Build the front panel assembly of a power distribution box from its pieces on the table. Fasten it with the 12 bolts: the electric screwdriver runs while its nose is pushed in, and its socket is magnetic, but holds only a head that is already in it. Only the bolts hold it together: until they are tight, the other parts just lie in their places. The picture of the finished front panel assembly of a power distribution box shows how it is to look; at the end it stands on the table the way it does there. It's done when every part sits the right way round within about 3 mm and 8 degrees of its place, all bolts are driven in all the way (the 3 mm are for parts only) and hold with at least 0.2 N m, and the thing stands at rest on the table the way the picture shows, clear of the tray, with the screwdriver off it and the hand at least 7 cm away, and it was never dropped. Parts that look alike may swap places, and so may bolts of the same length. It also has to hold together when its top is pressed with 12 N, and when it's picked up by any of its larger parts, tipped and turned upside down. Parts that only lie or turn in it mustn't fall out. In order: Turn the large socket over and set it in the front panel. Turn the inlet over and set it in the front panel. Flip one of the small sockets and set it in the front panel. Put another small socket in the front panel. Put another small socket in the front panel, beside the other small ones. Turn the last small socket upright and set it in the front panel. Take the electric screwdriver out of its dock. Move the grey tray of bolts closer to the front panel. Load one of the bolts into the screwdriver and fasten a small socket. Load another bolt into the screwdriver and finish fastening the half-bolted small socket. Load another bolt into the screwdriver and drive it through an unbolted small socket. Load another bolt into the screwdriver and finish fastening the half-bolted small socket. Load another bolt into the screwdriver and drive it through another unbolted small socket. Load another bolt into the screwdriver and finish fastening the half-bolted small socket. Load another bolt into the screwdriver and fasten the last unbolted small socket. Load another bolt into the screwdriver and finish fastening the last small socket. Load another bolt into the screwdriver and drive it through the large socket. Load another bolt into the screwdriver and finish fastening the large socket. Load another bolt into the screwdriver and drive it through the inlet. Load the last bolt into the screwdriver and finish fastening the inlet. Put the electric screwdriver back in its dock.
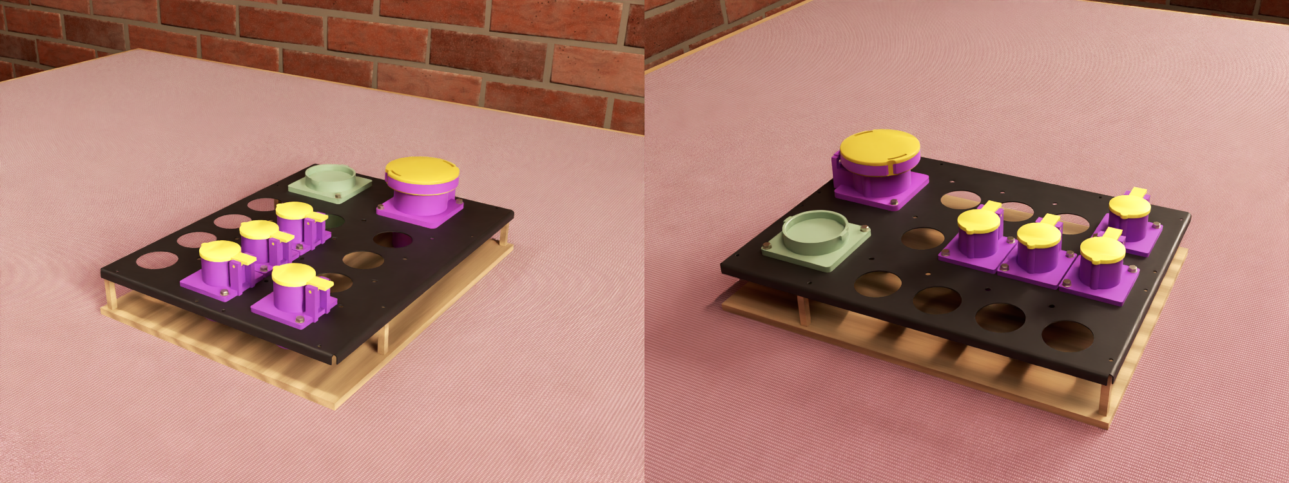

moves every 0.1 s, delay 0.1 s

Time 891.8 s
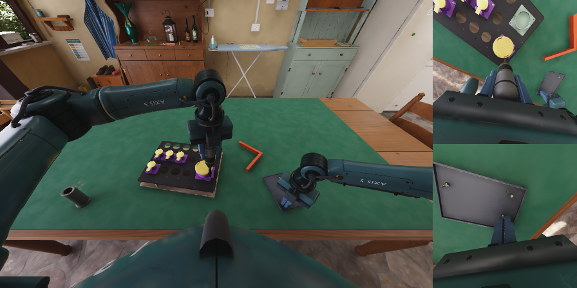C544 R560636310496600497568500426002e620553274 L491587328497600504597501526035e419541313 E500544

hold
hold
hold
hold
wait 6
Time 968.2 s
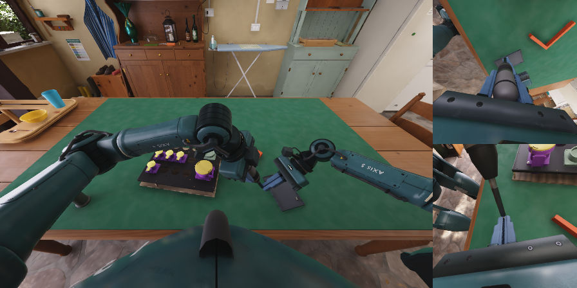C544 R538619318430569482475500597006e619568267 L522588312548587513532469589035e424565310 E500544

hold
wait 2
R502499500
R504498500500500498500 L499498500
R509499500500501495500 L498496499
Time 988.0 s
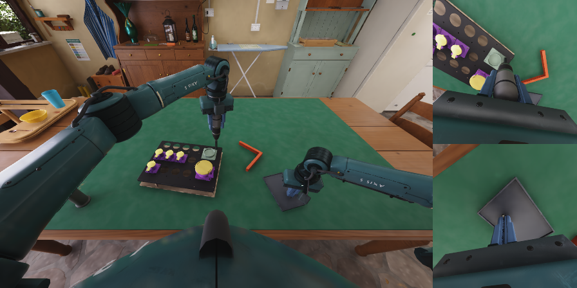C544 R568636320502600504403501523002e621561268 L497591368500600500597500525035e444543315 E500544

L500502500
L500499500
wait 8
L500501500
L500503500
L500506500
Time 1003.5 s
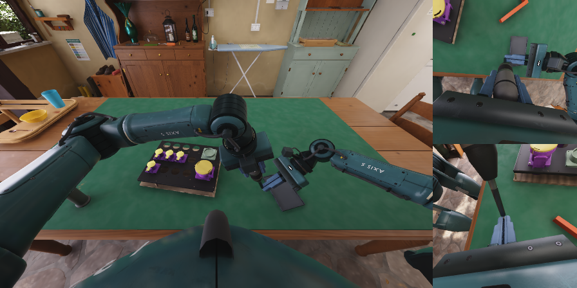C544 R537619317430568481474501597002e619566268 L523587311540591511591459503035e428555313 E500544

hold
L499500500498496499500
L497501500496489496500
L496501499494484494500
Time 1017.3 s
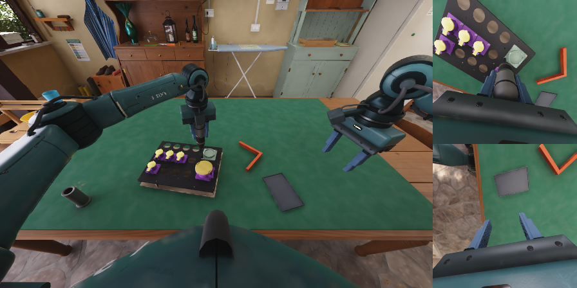C544 R579579317500600500475500597060e626545262 L481593357499600501597500525035e421547313 E500544

L500505500
hold
hold
hold
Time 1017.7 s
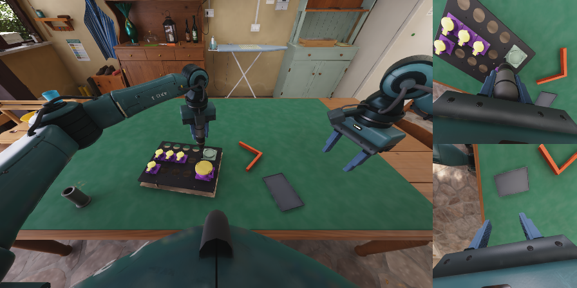C544 R579579317500600500475500597060e626545262 L481593357499600501597500525035e421547313 E500544

hold
hold
hold
L500505500
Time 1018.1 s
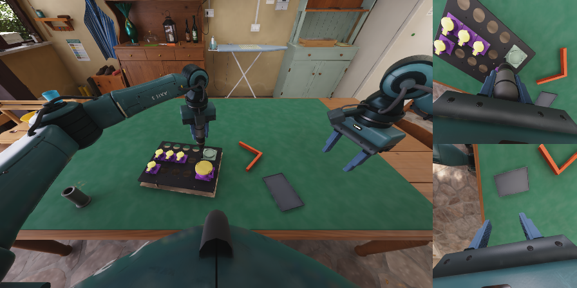C544 R579579317500600500475500597060e626545262 L481593357499600501597500525035e421547313 E500544

hold
L500505500
hold
hold
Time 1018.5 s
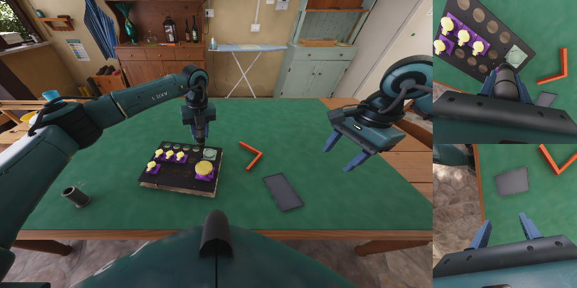C544 R579579317500600500475500597060e626545262 L481594357499600501597501525035e421547313 E500544

hold
hold
hold
hold
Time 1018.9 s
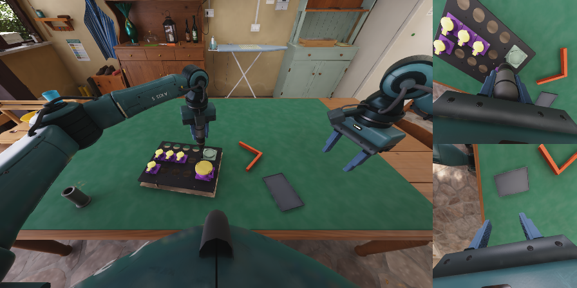C544 R579579317500600500475500597060e626545262 L481594357499600501597500526035e421547313 E500544

hold
hold
hold
hold
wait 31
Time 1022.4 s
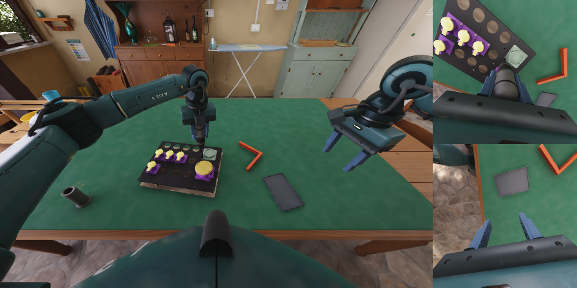C544 R579579317500600500475500597060e626545262 L481594357499600501597501525035e421547313 E500544

hold
hold
hold
hold
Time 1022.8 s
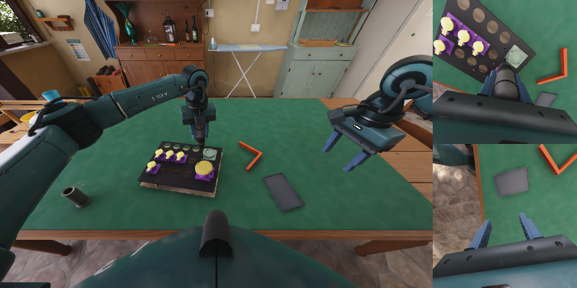C544 R579579317500600500475500597060e626545262 L481594357499600501597501525035e421547313 E500544

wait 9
L500503500
L500502500
L500498500
L499494500
L499488500
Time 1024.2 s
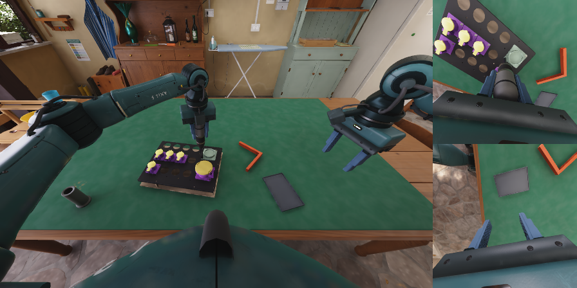C544 R579579317500600499475501597060e626545262 L481593356499600500597500525035e420546313 E500544

L500478499
L501471494500501500500
L502469489500502500500
L502469481500504500500e492479498
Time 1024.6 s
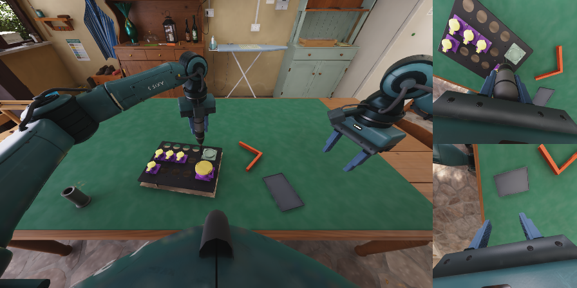C544 R579579317500600499475501597060e626545262 L481583354500600500597500524035e420542313 E500544

Re500500500 L502470474500505500500e489475496
L503473465500506500500e486473494
L503480458500506500500
L504485454500507500500e487487494
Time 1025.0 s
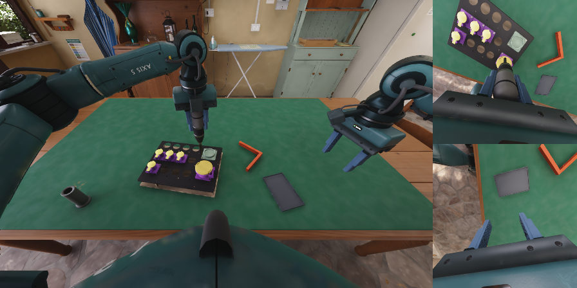C544 R579579317500600499475501597060e626544262 L482571340500600501599500516035e415532311 E500544

L503494451499508500500
L504499452499508500500
L504503456500507500500
L503506463500505500500
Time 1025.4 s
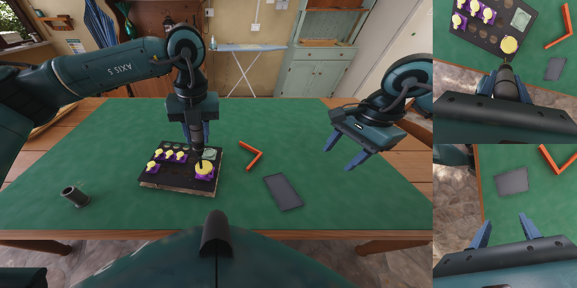C544 R579579317500600499475501597060e626544262 L484570321500600501600500505035e411530310 E500544

L502507471499504500500
L502506480499503500500
L501505487
L501502494500501500500
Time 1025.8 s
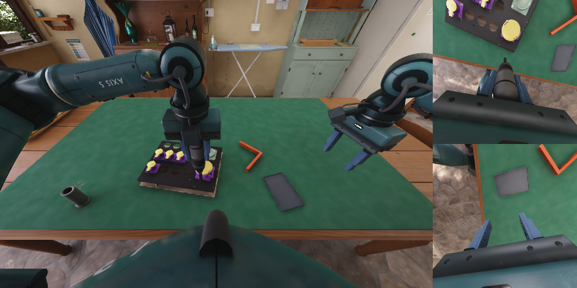C544 R579579317500600499475501597060e626544262 L484573311500600501600500500035e410532310 E500544

L500500498
hold
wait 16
B500501500
B500503500
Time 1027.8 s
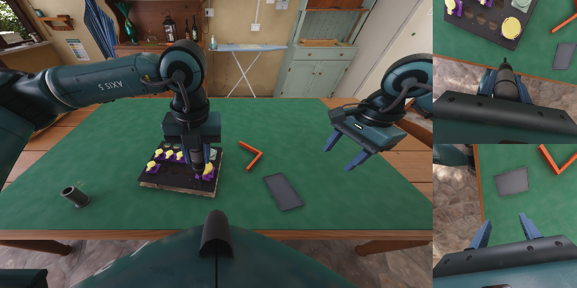C544 R579579317500600499475501597060e626544262 L484573311500600501600500500035e410532310 E500544

B500506500
B500509500
B500513500
B500516500
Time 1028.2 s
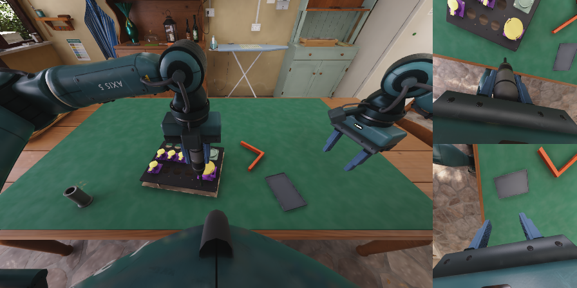C544 R579579317500600499475501597060e626544262 L484573311500600501600500500035e410532310 E500544

B500518500
B500521500
B500523500
B500526500
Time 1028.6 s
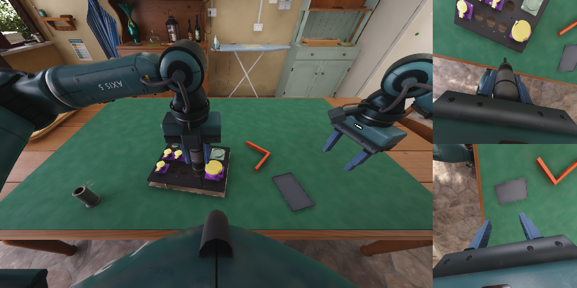C544 R579579317500600499475501597060e626544262 L484573311500600501600500500035e410532310 E500544

B500528500
B500530500
B500532500
B500534500
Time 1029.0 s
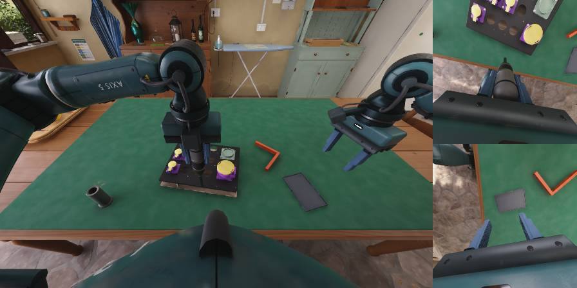C544 R579579317500600499475501597060e626544262 L484573311500600501600500500035e410532310 E500544

B500536499
B500537499
B500539500
B500539500
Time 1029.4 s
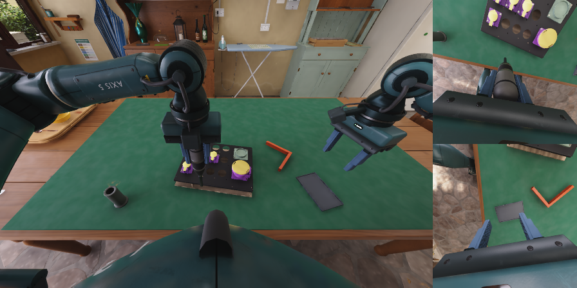C544 R579579317500600499475501597060e626544262 L484573311500600501600500500035e410532310 E500544

B500540500
B500541500
B500541500
B500541500
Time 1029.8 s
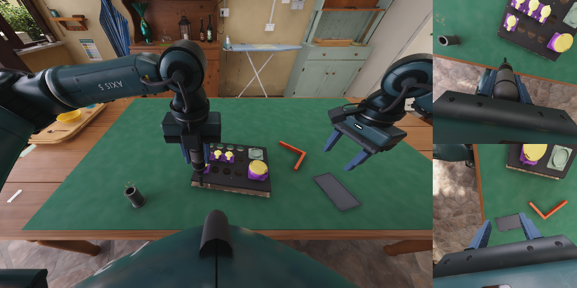C544 R579579317500600499475501597060e626544262 L484573311500600501600500500035e410532310 E500544

B500541500
B500540500
B500539500
B500539500
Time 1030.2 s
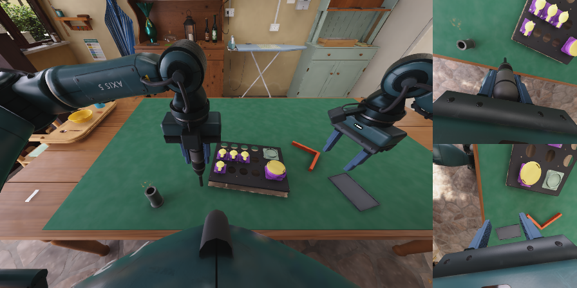C544 R579579317500600499475501597060e626544262 L484573311500600501600500500035e410532310 E500544

B500539500
B500537500
B500535500
L501499500 B500534499
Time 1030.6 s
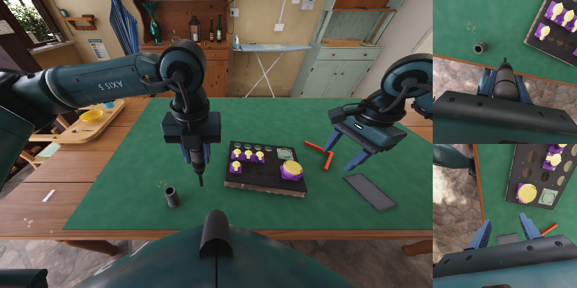C544 R579579317500600499475501597060e626544262 L484573311500600501600500500035e410532310 E500544

B500532499
B500530500
B500528500
B500525500
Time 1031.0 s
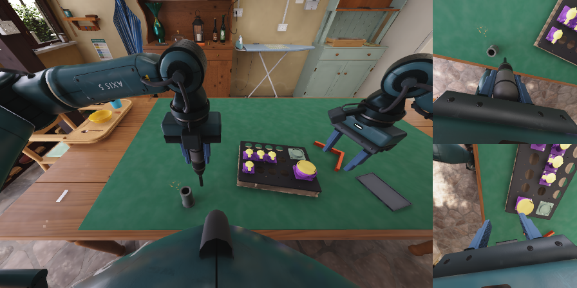C544 R579579317500600499475501597060e626544262 L484573311500600501600500500035e410532310 E500544

B500522500
B500520500
B500518500
B500515500
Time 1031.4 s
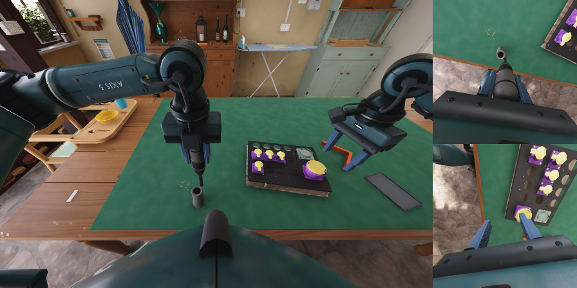C544 R579579317500600499475501597060e626544262 L484573311500600501600500500035e410532310 E500544

B500512500
B500508500
B500505500
hold
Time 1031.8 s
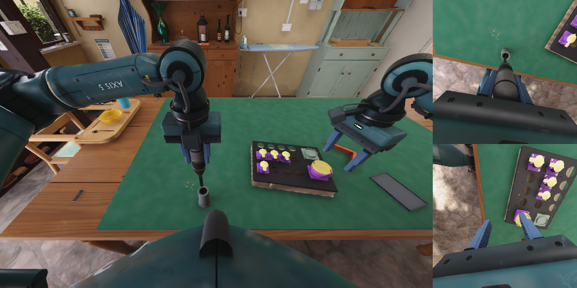C544 R579579317500600499475501597060e626544262 L484573311500600501600500500035e410532310 E500544

hold
hold
hold
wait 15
L501501500
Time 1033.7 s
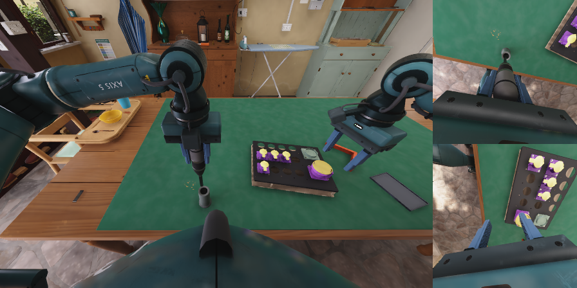C544 R579579317500600499475501597060e626544262 L484573311500600501600500500035e410532310 E500544

L501503500
L502509500
L502515500
L502522501
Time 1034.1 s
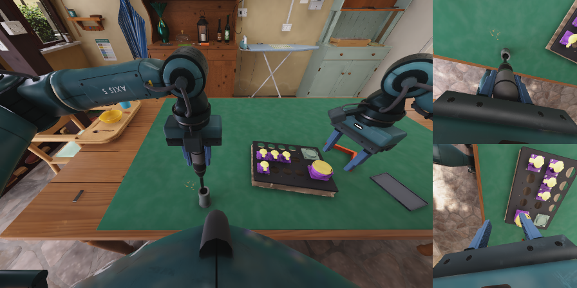C544 R579579317500600499475501597060e626544262 L485578311500600501600500500035e411534310 E500544

L501528501
L500533500
L500534500
L501532500
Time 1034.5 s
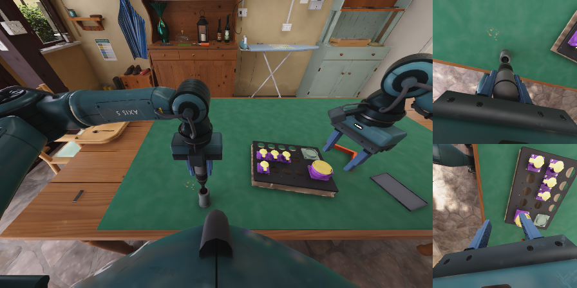C544 R579579317500600499475501597060e626544262 L485591311500600501600500500035e410541310 E500544

L501528499
L500520499
L500511500
L500504500
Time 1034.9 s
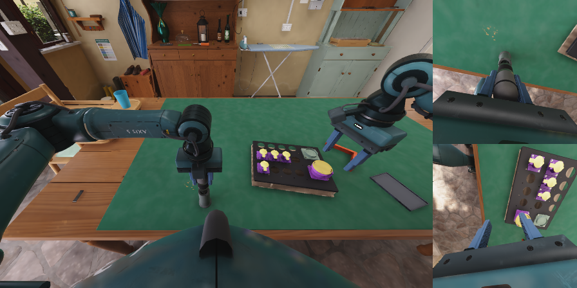C544 R579579317500600499475501597060e626544262 L485600311500600501600500500035e410546310 E500544

hold
L500499500
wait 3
L500500500
L500502500
L500503500
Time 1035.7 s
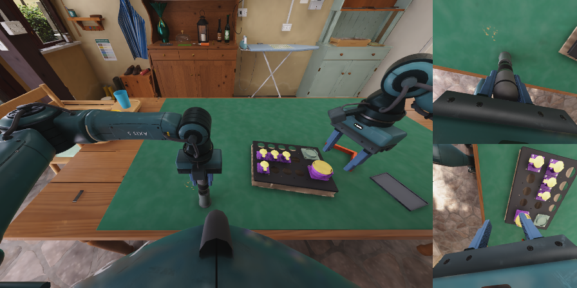C544 R579579317500600499475501597060e626544262 L485601311500600501600500500035e410547310 E500544

L500502500
L500502500
hold
L499501500
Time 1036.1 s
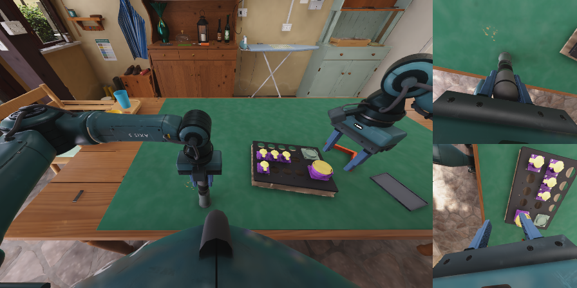C544 R579579317500600499475501597060e626544262 L485603312500600501600500500035e410548310 E500544

L499501500
L499502500
L500499500
hold
hold
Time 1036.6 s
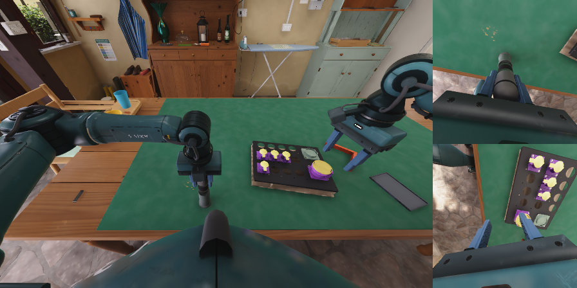C544 R579579317500600499475501597060e626544262 L485603312500600501600500500035e410548310 E500544

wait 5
L499500500500500500523
hold
hold
hold
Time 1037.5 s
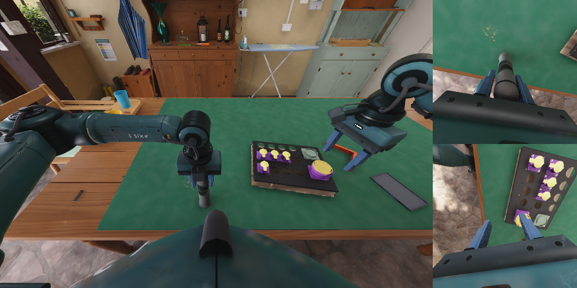C544 R579579317500600499475501597060e626544262 L485603312500600501600500500050e410548310 E500544

hold
hold
L500499500
L500497500
L501494500
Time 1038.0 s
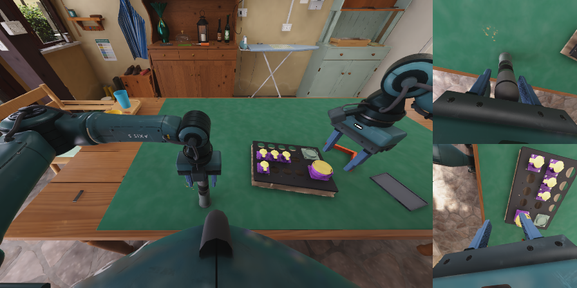C544 R579579317500600499475501597060e626544262 L485603312500600501600500500058e410548310 E500544

L501489500
L500482501
L500475501
L500470501
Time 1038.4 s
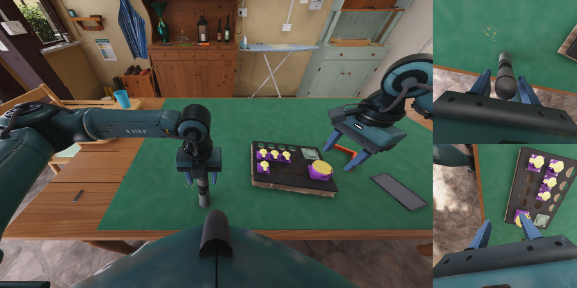C544 R579579317500600499475501597060e626544262 L485597312500600501600500500058e410544310 E500544

L500467500
L500467499
L500471499
L500476499
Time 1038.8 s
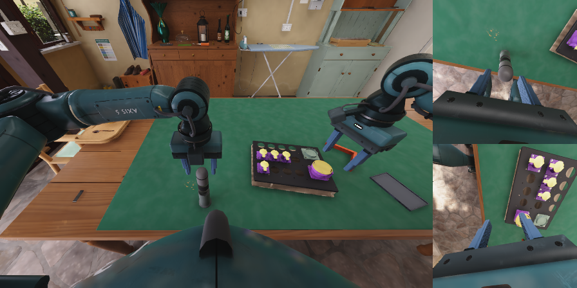C544 R579579317500600499475501597060e626544262 L485583312500600501600500500058e411537310 E500544

L500483499
L500490500
L500495500
hold
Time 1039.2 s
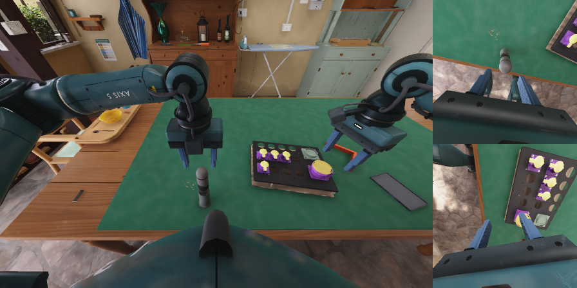C544 R579579317500600499475501597060e626544262 L485577312500600501600500500058e411534310 E500544

hold
hold
hold
hold
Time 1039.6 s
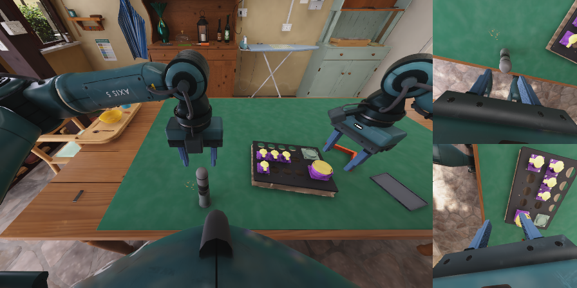C544 R579579317500600499475501597060e626544262 L485577311500600501600500500058e411534310 E500544

hold
hold
hold
hold
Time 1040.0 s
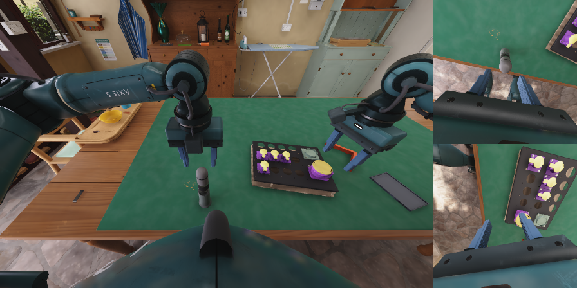C544 R579579317500600499475501597060e626544262 L485577311500600501600500500058e411534310 E500544

done
